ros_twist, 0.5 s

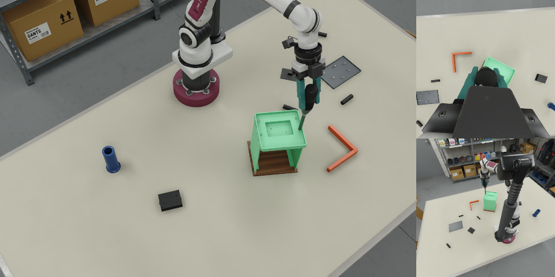R 442 65 1092, 34 -7 -94, -18 -98 1, 36. Camera 899 -643 2135, -43 33 -84, 61 79 0

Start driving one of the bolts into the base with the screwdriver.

twist: {linear: {x: 0.003, y: 0.000, z: -0.006}, angular: {x: 0.00, y: 0.00, z: 0.00}}
gripper: {position: 0.000}
